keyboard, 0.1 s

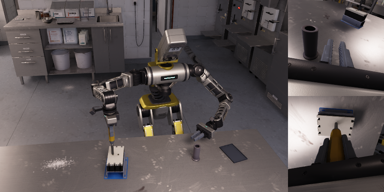R -172 855 1137, -1 100 0, -30 0 95, 28. L 300 1015 1291, -80 14 -59, -59 0 80, 15. Base. Camera 1864, 0 49 87, 100 0 0

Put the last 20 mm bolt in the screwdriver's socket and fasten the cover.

R> x28
